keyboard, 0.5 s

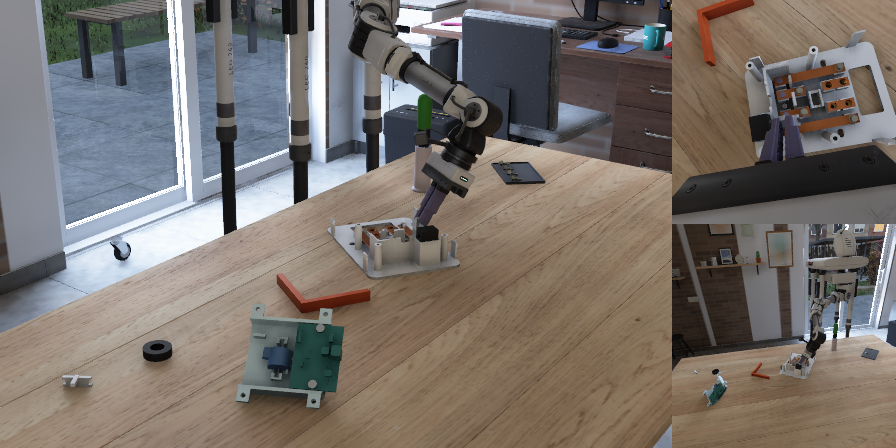R 170 695 1758, -48 86 -16, -34 -1 94, 5. Base. Camera 779, 0 37 93, 100 0 0

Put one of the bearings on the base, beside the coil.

> f3 w2 x5
